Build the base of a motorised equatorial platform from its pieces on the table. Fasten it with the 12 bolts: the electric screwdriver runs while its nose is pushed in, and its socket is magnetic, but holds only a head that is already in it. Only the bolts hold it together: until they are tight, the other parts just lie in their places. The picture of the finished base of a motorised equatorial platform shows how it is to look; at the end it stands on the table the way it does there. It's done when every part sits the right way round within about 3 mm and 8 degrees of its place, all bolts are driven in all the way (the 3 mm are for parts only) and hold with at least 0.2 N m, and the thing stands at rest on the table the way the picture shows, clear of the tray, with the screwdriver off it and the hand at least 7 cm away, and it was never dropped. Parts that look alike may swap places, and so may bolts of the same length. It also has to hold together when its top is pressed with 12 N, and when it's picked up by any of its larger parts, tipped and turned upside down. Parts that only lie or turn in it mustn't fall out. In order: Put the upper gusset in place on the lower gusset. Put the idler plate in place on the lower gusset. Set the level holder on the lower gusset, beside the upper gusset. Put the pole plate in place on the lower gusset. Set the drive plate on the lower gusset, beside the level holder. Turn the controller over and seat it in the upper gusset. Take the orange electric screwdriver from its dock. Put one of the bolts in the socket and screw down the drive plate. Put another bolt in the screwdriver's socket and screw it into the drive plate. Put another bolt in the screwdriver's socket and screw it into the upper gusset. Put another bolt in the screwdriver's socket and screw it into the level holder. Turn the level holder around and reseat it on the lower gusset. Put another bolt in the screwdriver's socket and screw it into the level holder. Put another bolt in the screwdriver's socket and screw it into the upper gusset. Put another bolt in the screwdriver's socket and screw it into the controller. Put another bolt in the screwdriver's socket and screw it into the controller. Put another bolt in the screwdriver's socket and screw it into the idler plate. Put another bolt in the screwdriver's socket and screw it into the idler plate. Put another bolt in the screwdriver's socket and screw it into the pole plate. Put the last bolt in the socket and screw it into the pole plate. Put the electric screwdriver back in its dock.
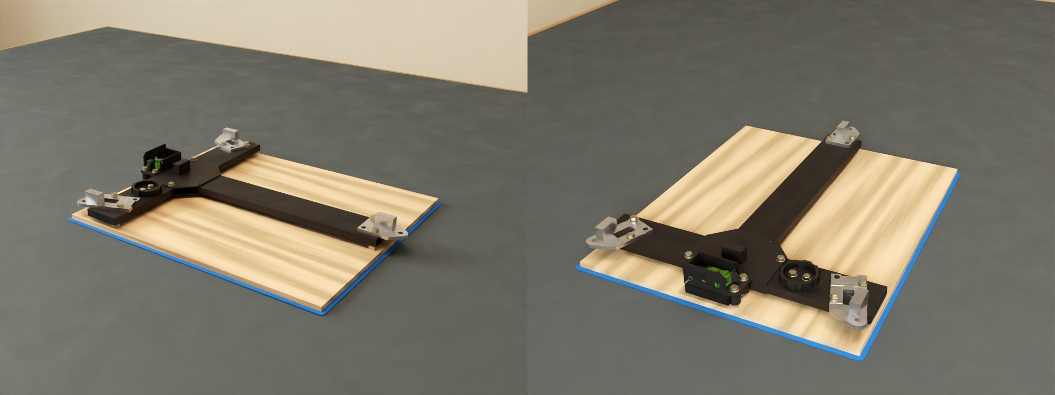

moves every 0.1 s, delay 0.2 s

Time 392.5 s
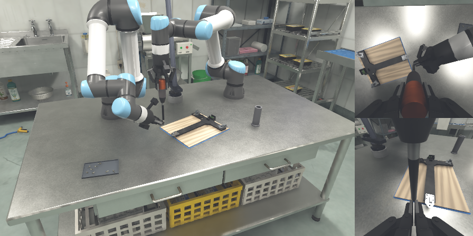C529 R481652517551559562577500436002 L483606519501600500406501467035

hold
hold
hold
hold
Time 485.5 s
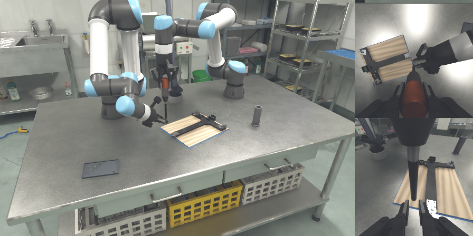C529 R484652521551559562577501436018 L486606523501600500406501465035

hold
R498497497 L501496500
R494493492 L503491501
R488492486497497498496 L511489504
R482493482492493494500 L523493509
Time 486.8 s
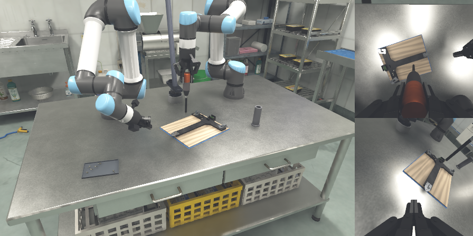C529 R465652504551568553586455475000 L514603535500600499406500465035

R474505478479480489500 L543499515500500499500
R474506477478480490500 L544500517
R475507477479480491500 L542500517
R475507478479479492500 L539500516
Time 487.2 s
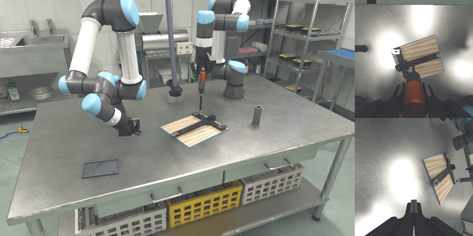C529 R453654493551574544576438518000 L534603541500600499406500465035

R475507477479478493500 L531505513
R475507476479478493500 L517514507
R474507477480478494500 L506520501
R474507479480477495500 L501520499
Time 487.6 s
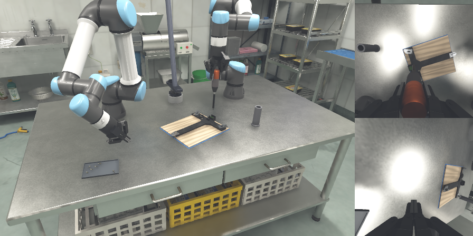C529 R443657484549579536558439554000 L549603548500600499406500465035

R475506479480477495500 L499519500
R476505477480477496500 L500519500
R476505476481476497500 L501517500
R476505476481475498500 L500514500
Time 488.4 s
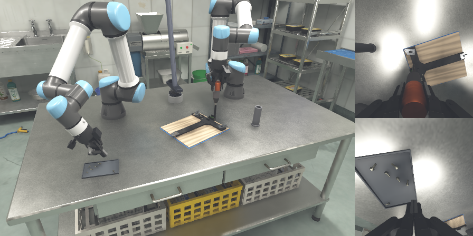C529 R420662462541590518487487598000 L552620549501600500406501465035

R495502493495494500500
R498501498498498500500
hold
hold
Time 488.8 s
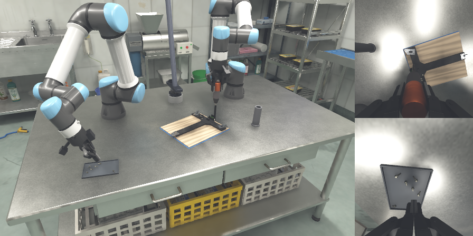C529 R415664457539591513470500595000 L552620549501600499406501465035

hold
hold
hold
hold
hold
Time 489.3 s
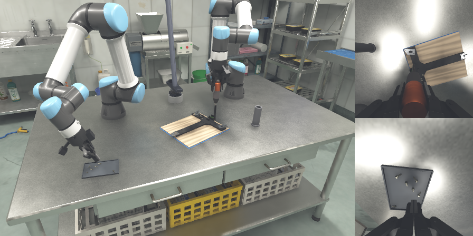C529 R414664457539591512469500595000 L552620549501600500406501465035

hold
hold
hold
hold
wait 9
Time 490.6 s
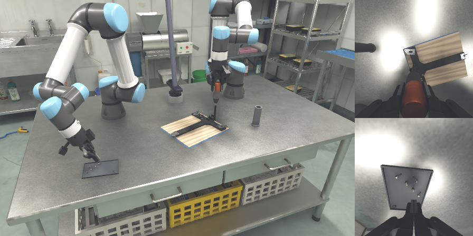C529 R415664457539591512469500595000 L552620549501600500406501465035

hold
hold
hold
hold
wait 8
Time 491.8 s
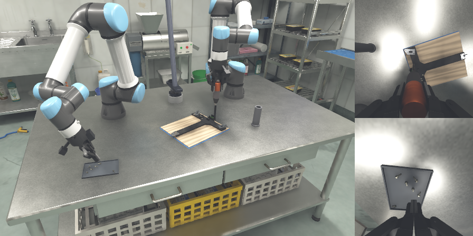C529 R415664457539591512469500595000 L552620549501600500406501465035

hold
hold
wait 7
R501505499500502500500 L499501499
R501510498500503500500 L498503499
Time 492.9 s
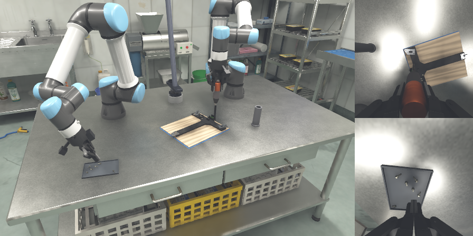C529 R415664457539591512469500595000 L552620549501600500406501465035

R501512499500503500500 L499503500
R500509499 L500502500
R500506500 L500502500
R499502500
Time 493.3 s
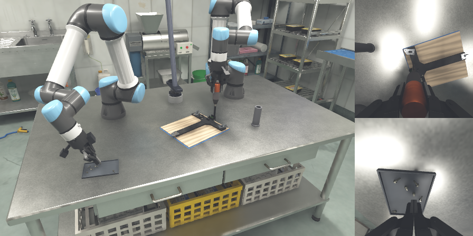C529 R415668457539591511473500596000 L552622549501600500406501465035

R497500500 L500501500
R495500499 L500501500
R494500498 L500501500
R494500498 L500501500
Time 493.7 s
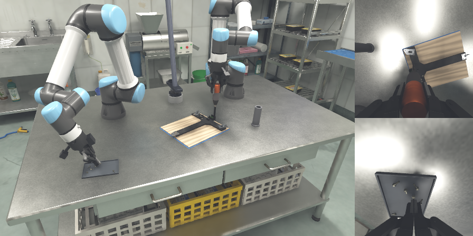C529 R414669457539591511473500596000 L552623549501600499406501465035

hold
R499499500
R501495500
R502491500500500500505
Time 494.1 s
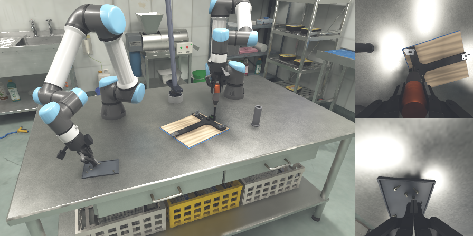C529 R412669456539591511473500596000 L552623549501600500406501465035

R503489500
R503490501
R502494501
hold
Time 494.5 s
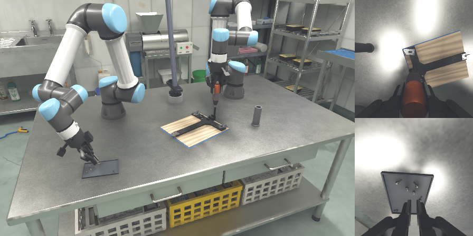C529 R413665456539591510473501596011 L552623549501600500406501465035

hold
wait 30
R500504500 L500499500
R501509500 L500497500
R501511500
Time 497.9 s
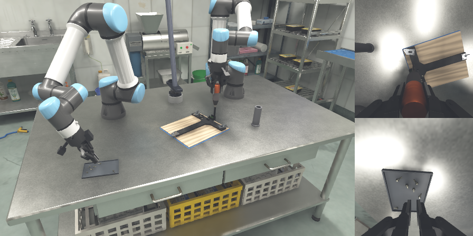C529 R413664456539591511473500596011 L552623549501600500406501465035

R500509500
R499508500 L500499500
R500507500 L500500500
R500504500 L500501500
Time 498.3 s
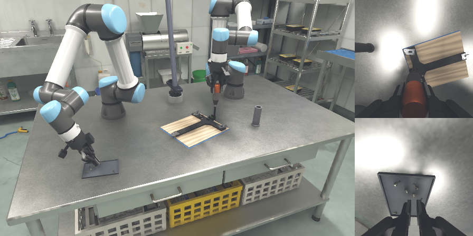C529 R413668456539591511473500596011 L552622549501600500406501465035

R500501500500500501503 L500502500
R500500500500500501503
R500500500500500500496
hold
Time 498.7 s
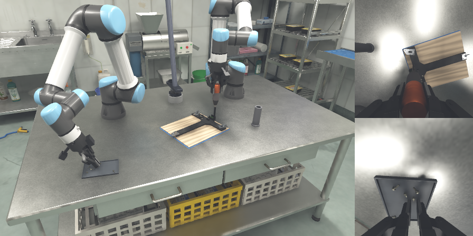C529 R413670456539592511473500596011 L552623549501600500406501465035

hold
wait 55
R500500500500500500497
L500499500
L500497500
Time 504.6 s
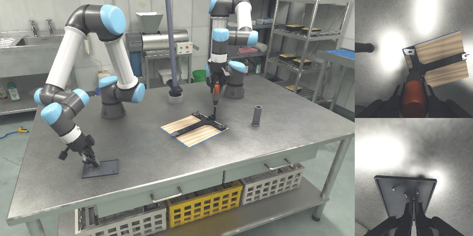C529 R413670456539592511473500596003 L552623549501600500406501465035

hold
L500497500
L500499500
L500500500
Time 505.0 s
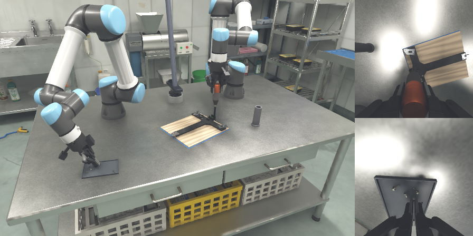C529 R413670456539592511473500596002 L552623549501600500406501465035

L500502500
L500502500
hold
hold
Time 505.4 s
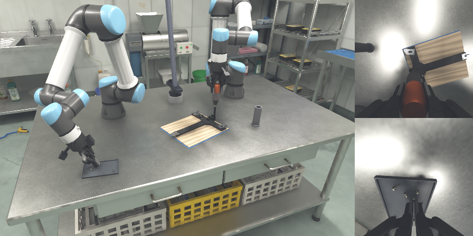C529 R413670456539592511473500596002 L552623549501600499406501465035

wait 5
R500499500
R500493500 L500499500
R501486500 L500497500
R504482504503504500500
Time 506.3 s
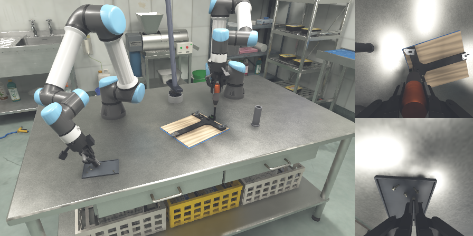C529 R413669456539591511473500596002 L552623549501600499406501465035

R509483508506508500500
R513488512509511500500 L500499500
R516494514511513500500 L500500500
R517496515511514500500 L500501500
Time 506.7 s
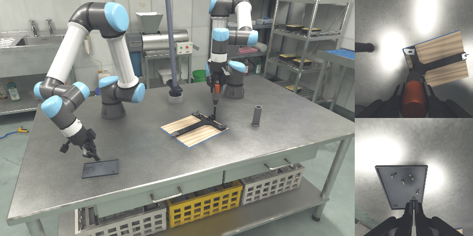C529 R416662459540591513481495598002 L552622549501600500406501465035

R517496515511514500500 L500502500
R517497516511515501500
R516497516511514501500
R517497515511514501500
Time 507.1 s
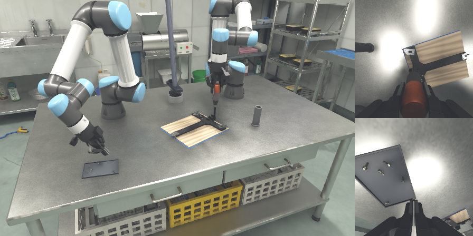C529 R423661465543588519503478598002 L552623549501600500406501465035

R517497514512514501500
R516497515512514502500
R516497515512513502500
R516497515512513502500
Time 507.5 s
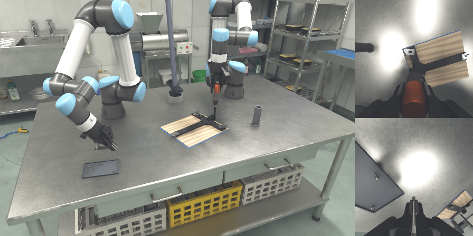C529 R431659472545586524525462589002 L552623549501600500406501465035

R516497515512513502500
R516496515512513503500
R516497515512513503500
R516497515512513503500
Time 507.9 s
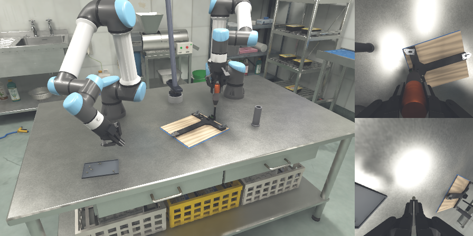C529 R438658479548583530543449574002 L552623549501600500406501465035

R516497515512512504500
R516496514512512504500
R516497514513512504500
R516497514513512504500
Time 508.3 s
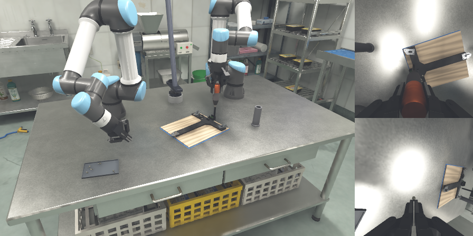C529 R444657485549580534557441556002 L552623549501600500406501465035

R516497515512512505500
R516497515512512505500
R516497515513512505500
R515497514513512505500
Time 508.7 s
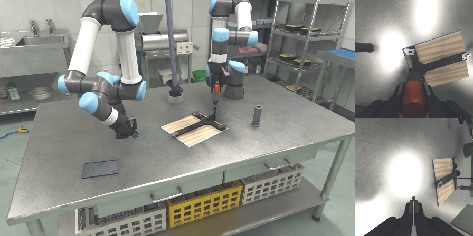C529 R452655493550576540572437530002 L552623549501600500406501465035

R515497514513511505500
R515497514513511506500
R516497514512511507500
R516498515512511507500
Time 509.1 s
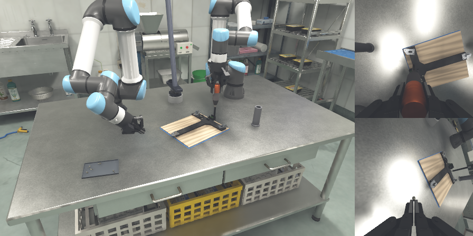C529 R459654499552572546580440503002 L552623549501600500406501465035

R515499514513510507500
R515499514513510507500
R516500514513510507500
R515500515512510508500
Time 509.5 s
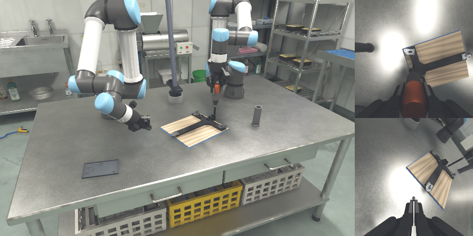C529 R466653506552569551585452479002 L552623549501600500406501465035

R515500515512510508500
R515499514512510508500
R515500513513509509500
R515500513513509509500
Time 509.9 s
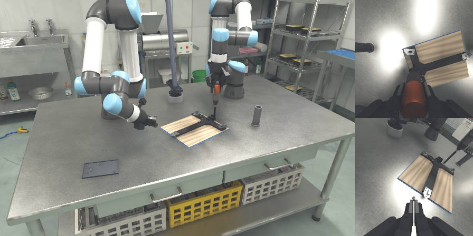C529 R474653512552565556585468458002 L552623549501600500406501465035

R515500514512509508500
R513499513511508507500
R511499511509507507500
R509500507507506505500
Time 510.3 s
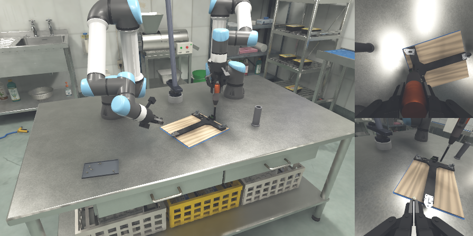C529 R480652518551561561581489443002 L552623549501600500406501465035

R506500505505504503500
hold
hold
R500500500
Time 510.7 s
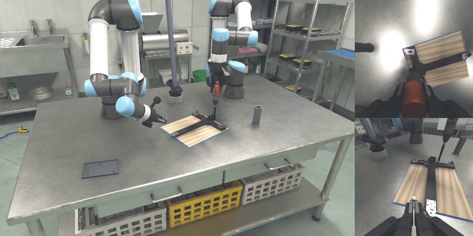C529 R484652521551559563577501436002 L552623549501600500406501465035

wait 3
L500499500
L500497500
hold
L501497499
L501499499
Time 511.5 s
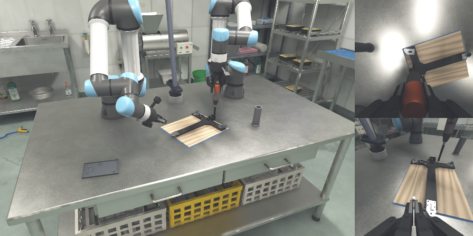C529 R484652521551559563577500436002 L552623549501600500406501465035

L500500500
L500502500
L500502500
L500501500
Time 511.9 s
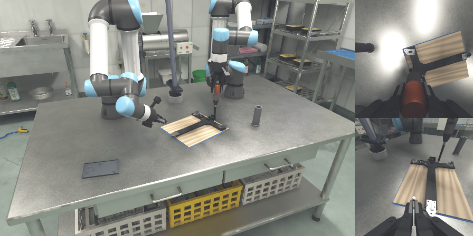C529 R484652521551559563577500436002 L552623549501600500406501465035

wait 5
L500499500
L500497500
L499497500
L498498500
hold
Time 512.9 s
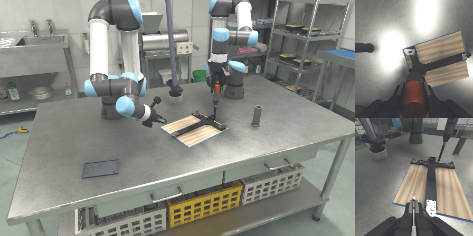C529 R484652521551559563577500436002 L552623549501600500406501465035

L500500500
L500502500
L500502500
hold
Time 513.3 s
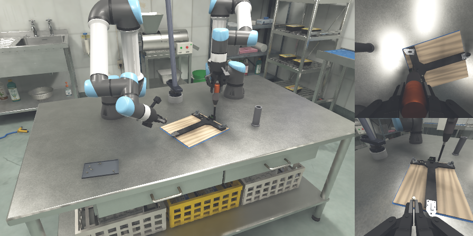C529 R484652521551559563577500436002 L551623549501600500406501465035

hold
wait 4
L500501500
L500503500
L500504500
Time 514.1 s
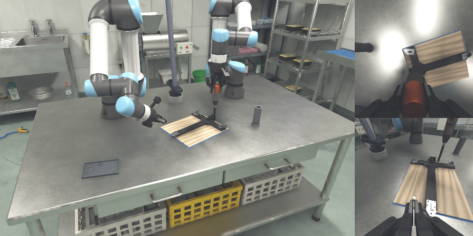C529 R484652521551559563577500436002 L551623549501600500406501465035

L500504500
L500504500
hold
L500503500
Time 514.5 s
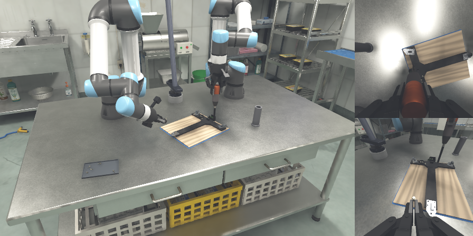C529 R484652521551559563577500436002 L551625549501600500406501465035

hold
hold
hold
L500503500
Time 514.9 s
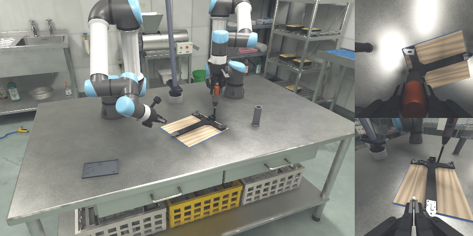C529 R484652521551559563577500436002 L551625549501600500406501465035

hold
hold
L500503500
hold
